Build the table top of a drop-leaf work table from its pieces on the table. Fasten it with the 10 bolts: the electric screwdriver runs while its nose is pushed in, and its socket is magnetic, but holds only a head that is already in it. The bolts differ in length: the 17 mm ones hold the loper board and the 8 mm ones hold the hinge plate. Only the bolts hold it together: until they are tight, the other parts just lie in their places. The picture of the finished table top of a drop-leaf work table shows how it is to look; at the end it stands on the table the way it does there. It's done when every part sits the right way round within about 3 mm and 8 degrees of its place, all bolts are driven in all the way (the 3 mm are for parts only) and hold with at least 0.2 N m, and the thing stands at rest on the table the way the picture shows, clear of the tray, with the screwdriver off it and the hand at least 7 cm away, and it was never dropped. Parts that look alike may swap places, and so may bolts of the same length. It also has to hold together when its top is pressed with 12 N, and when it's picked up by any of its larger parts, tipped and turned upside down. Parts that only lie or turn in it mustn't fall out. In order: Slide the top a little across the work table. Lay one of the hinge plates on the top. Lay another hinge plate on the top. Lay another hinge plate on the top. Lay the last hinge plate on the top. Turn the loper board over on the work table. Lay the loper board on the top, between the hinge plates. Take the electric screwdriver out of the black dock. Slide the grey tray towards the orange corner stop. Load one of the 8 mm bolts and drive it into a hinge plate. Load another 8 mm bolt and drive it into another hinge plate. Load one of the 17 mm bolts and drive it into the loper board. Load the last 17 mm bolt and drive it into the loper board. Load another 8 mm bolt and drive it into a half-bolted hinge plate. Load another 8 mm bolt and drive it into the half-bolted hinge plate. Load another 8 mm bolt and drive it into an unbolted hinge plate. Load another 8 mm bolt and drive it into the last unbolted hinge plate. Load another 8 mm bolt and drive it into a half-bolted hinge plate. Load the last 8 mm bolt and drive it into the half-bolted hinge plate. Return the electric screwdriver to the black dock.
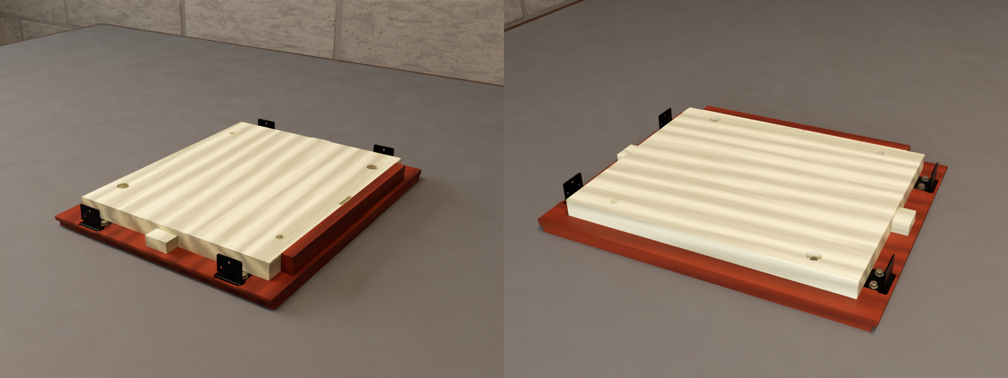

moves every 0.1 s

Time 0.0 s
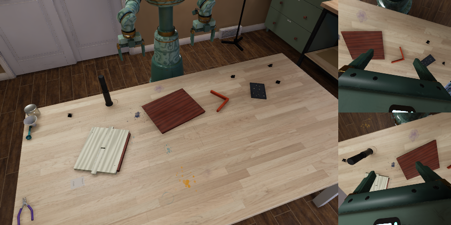C548 R449677509500600499595500531110e449627581 L546673537499600499595501532110e550624609

hold
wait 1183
L500497499499500500460
L499491497498500501460
L498488496497499502460e503500499
L498492496498499501486e518499497
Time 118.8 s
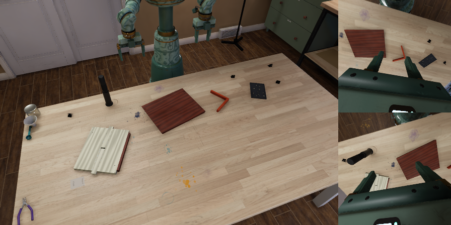C548 R449677509500600500595500531110e449627581 L546670536498600496594503533056e551624609

R500499501 Le532497495
Le538494494
Le538491493
Le538488491
Le538485489
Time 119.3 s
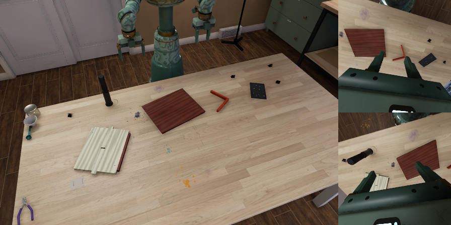C548 R449677509500600499595500531110e449627581 L546670535499600496595503533056e569620605

Le535482487
Le533479486
L500499501e530476485
Le527475484
L500496499500500502460e523474484
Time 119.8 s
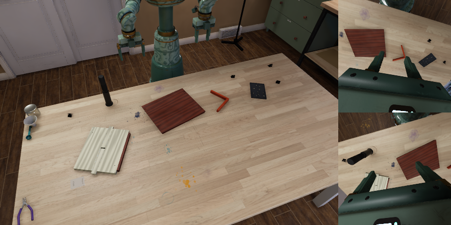C548 R449677509500600499595500531110e449627581 L546670536499600496594503533054e585609598

L499481493497500503460
L497464486495499505461
L495455484495498505500
L494453483496498504500
L494453484499497502500
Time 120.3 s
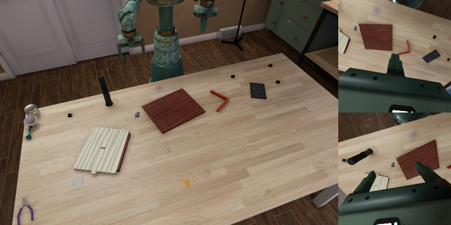C548 R449677509500600499595500531110e449627581 L544649528492599488593512535000e592600592

L494453484501496501500e501471475
L495453484503495499500
L496453485505493498500
L497452485506491497500
L498457486506491496500
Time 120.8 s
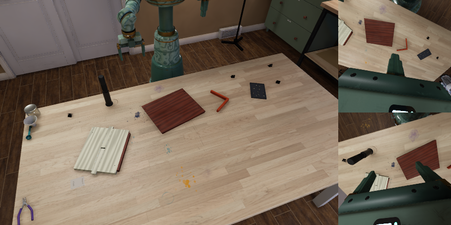C548 R449677509500600499595500531110e449627581 L542624520496600494588506547000e590582578

L498467490505492496500
L498478494504494497500
L499489497
hold
hold
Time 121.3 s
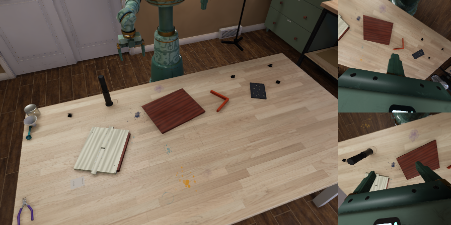C548 R449677509500600500595500531110e449627581 L541616517499600499585501553000e586572572

hold
hold
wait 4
R498499499500499501500
R494497497499498504500
R489495494498497507500
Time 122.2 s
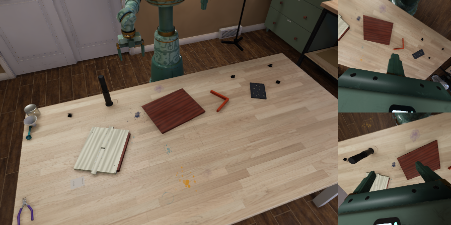C548 R448677508497600499595503533110e449627581 L541617517499600499585501553000e586572572

R484492491497495510500
R480489488497493513500
R476484485496492517500e497499493
R472479482495491520500
R469473479495490523500
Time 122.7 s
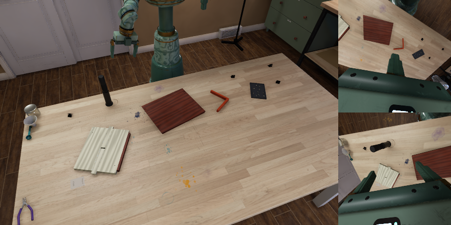C548 R436669501472595490585530543110e446626578 L541617517499600499585501553000e586572572

R466465477495489526500
R464457475495488530500e492496488
R464447474495488534500
R468438474496489536500
R472426475496490540500e487494485
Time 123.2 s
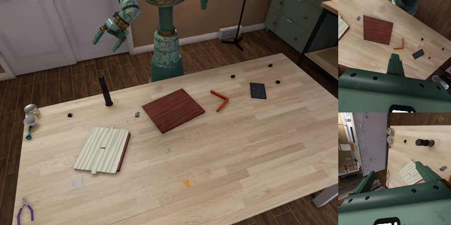C548 R418644487429565472545572553110e441624571 L541617517499600499585501553000e586572572

R478417479495491543500
R487410484495494544500e485493486
R497403489495496548500e483492484
R509399496494500550500e482491484
R522400505493503553500e481490484
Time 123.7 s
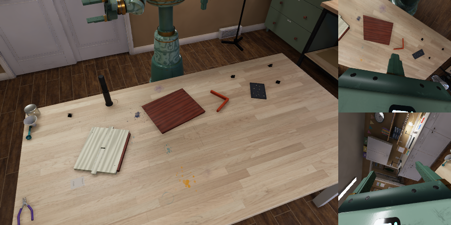C548 R414596480408490462471583548110e433620563 L541617517499600499585501553000e586572572

R535405512492507556500e478489485
R549416518491510558500
R563431523490513560500e475486487
R576450527487516561500
R584471531484518560500e473482486
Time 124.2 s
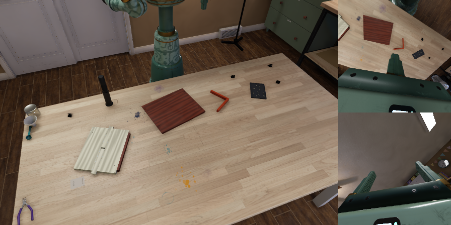C548 R444555490462409485418526551110e422614556 L541616517499600499585501553000e586572572

R585491533479521557500
R581503537471524551500e478477482
R573509538463527544500
R563514537454528535500e485469477
R553521533447527529500
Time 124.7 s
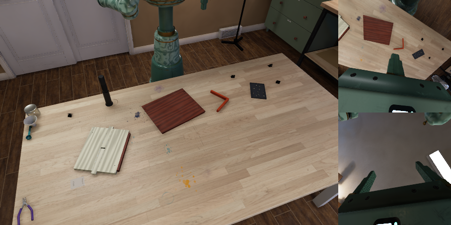C548 R484557509548419535444503583110e412602546 L541617517499600499585501553000e586572572

R541530524443524524500e489465478
R530538511441520520500
R518543499439516518500
R508545489441511517500
R499544482445505518500
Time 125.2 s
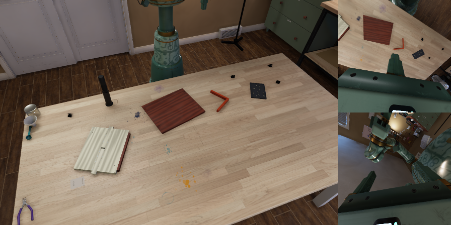C548 R498577513582499558459570559110e407585537 L541617517499600499585501553000e586572572

R491543479450499519500
R485541480456493521500
R482538481463490522500
R478534480469489523500
R473529479473489523500
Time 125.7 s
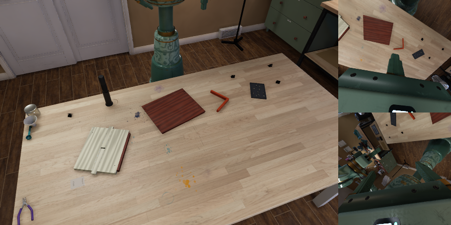C548 R490598502562567541430570492110e406570532 L541617517499600499585501553000e586572572

R471522478476489523500e504481494
R470515478479490522500
R471510478482491520500
R471505478484492519500
R473502479486494517500e503487497
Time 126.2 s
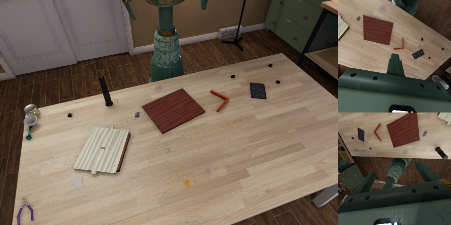C548 R475606490525595518415530458110e407560529 L541617517499600499585501553000e586572572

R477499482488495514500
R480497485490496513500
R483496487492497511500
R487497490494497508500
R491497494496498505500e501499500
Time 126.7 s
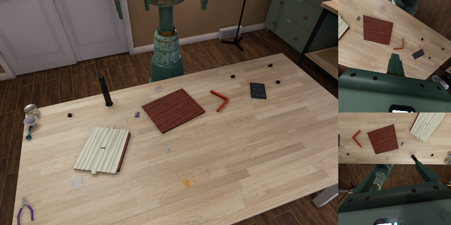C548 R464605482503600502415504448110e408555529 L541617517499600499585501553000e586572572

R495498497498499503500
hold
R499501501
hold
hold
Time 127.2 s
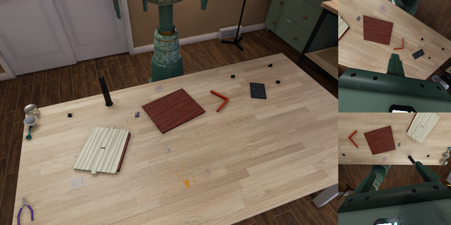C548 R463605481500600501415501447110e408555529 L541617517499600499585501553000e586571572

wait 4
L500500501
R500502500 L499502501
R500505501 L499505501e502498499
R500509501 L500508501
R500512501 L500511501e503504498
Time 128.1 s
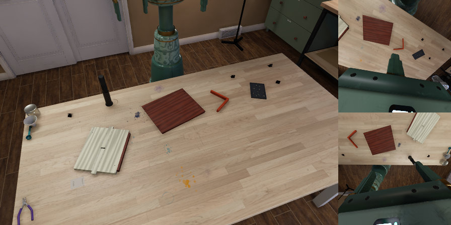C548 R463608481500600501415501447110e408557529 L541619518499600499585501553000e586571572

R500515500 L500515501
R500518501e500516499 L500518501e503513498
R500520500e500518499 L500520500e503515498
R500525501e499523499 L500525501e503520497
R500525500e499525499 L500525500e503522497
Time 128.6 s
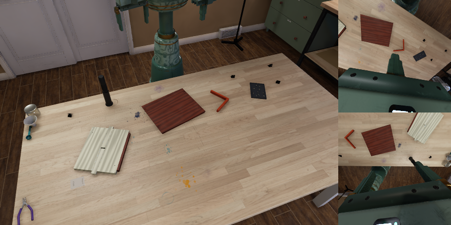C548 R463619481500600501415501447110e408566529 L541631518499600499585501553000e587578572

R500529501e499528499 L500529500e503525497
R500531501e499530498 L501531500e504527496
R500533500e499533498 L501533501e505530496
R500535500e499535497 L500535501e505532495
R500536501e498536497 L499537500e506534493
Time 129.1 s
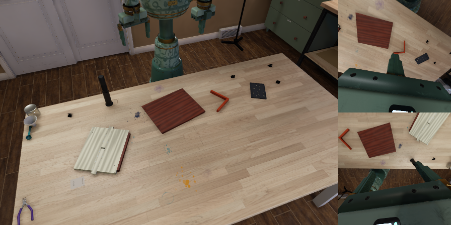C548 R463637481500600501415501447110e408583529 L541649518499600499585501553000e587593572

R500538501e497538496 L499538500e507536492
R500539500e496539494 L500539501e509538490
R500540500e495541493 L500540501e511540488
R501540501e493541491 L500539500e513541486
R501540501e492542489 L500539500e515542483
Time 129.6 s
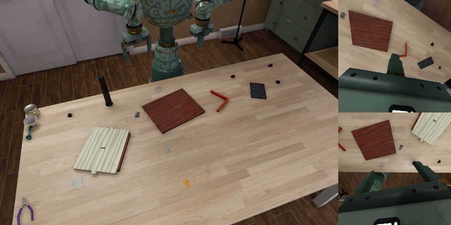C548 R463659481500600501415501447110e409602530 L541670518499600499585502553000e587610573

R500540500e490543486 L500540500e518544481
R500539500e489543484 L499539500e521544478
R500537500e487544482 L499538500e523545475
R500537500e485545479 L499537500e526546473
R500535500e483544476 L500534500e528546470
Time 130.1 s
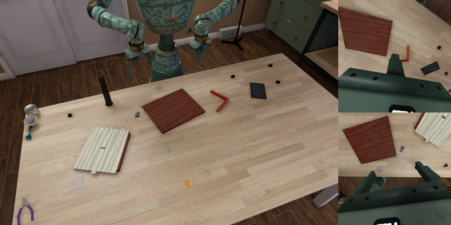C548 R463680481501600500415501447110e410622531 L541691518499600498585502553000e586627574

R500534500e481543474 L500533500501500499500e531545467
R501531500e480543472 L500532500e532545465
R501529501501500501500e478542470 L499529499e534544463
R501527500e477541468 L499527499e536542461
R500523499e476539467 L499523499e537540460
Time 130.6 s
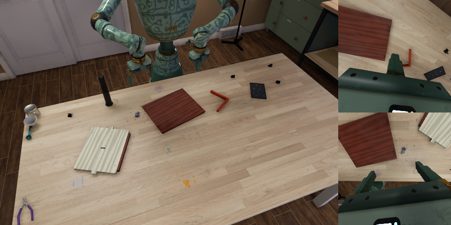C548 R463696481500600501415501447110e410637531 L541707518499600498585502553000e587640573

R500520500e475537467 L499521500e537538460
R500517500e474534466 L499518500e537535459
R500515500e475531466 L499515500e536531460
R501512500e476527467 L499511500e535526461
R501508501e477523469 L499508500e533521462
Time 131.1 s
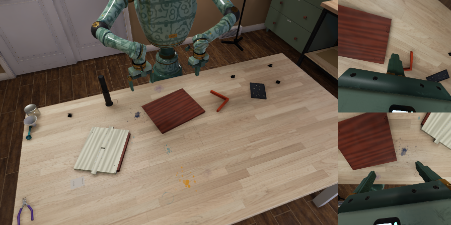C548 R463704481500600501415501447110e408648529 L541716518499600498585501553000e590649570

R500504501500500500500e478518471 L500505500e530516465
Re480512473 Le527511468
Re483509476 Le524508471
Re486507478 L499499500e520507475
Re489505482 Le517506478
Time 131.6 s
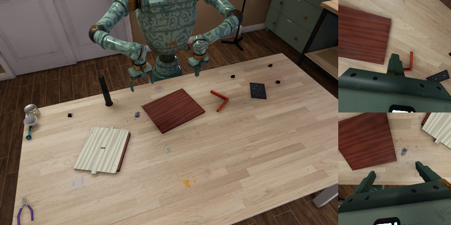C548 R463705481500600500415500447110e405651525 L541716518499600499585501553000e594651566

Re491504485 Le514505482
Re493503488 Le512503485
Re494501490 Le509502488
Re496500493 Le506501491
hold
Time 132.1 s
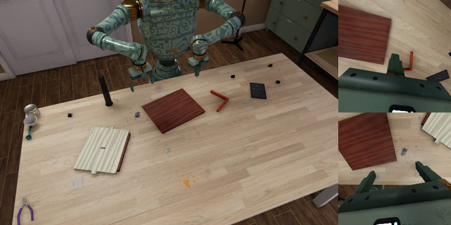C548 R463705481500600500415500447110e403652522 L541717518500600499585501553000e597652562

hold
hold
hold
hold
hold
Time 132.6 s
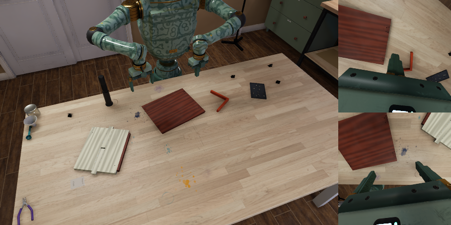C548 R463705481500600501415501447110e403652522 L541716518500600499585501553000e597652561

hold
hold
hold
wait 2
R500503500 L500503500
R500510500e500509498 L500510500e501502497
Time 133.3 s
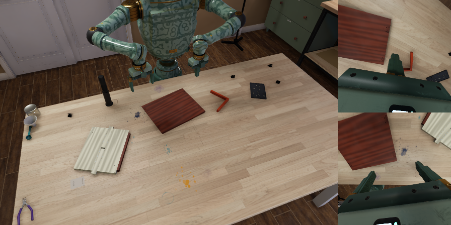C548 R463705481500600501415501447110e403652522 L541717518500600499585501553000e597653561

R500518500e499518496 L500518500
R500525500e498526495 L500525500e504514492
R500528500501500500500e498530494 L501528499e504516491
R500531501e497533493 L500530501e505520490
R500531501e496534492 L500531501e506523489
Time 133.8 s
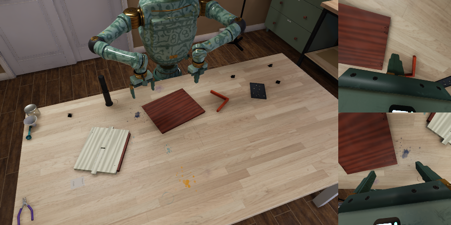C548 R463719481500600502415501447110e402666520 L541731518500600499585501553000e598661558

R500528500e495531492 L500528500e506520488
R500524501e495527492 L500524501e506516488
R500516501499500500500e495521493 L500516501e505510489
R499508501e496513495 L500509501e503502492
L499502501
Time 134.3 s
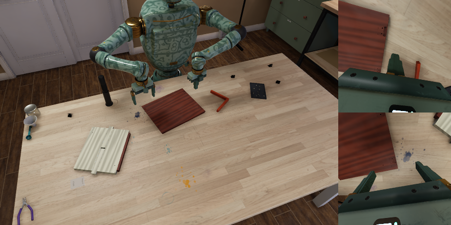C548 R463730481500600501415500447110e400679517 L541742518500600499585501553000e600667554

R500499501
hold
hold
hold
hold
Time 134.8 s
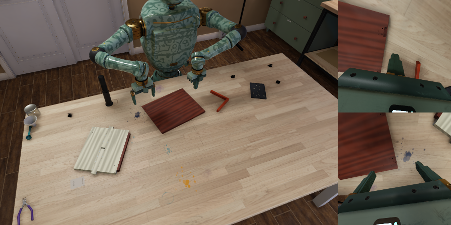C548 R463730481500600501415501447110e400679517 L541742518500600499585501553000e600667553

hold
hold
hold
hold
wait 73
R500500499500500500460 L500499500
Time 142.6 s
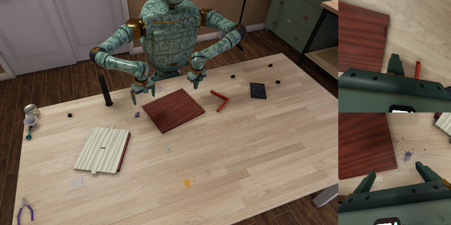C548 R463730481500600501415501447110e400679517 L541742518500600499585501553000e600667553

R501504495500500500460 L501500498
R503509490500500500460 L501502495
R506517481500500500460 L500504490
R508522473500500500460 L500505487
R509524469500500500468 L501506485
